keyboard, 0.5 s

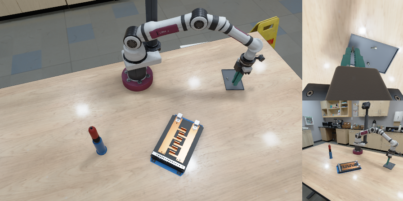R 417 922 777, -9 100 -2, -20 0 98, 8. Camera 972, -2 81 59, 100 2 0

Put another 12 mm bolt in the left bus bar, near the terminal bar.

> a38 r13 s102 k8 q44 l2 x8
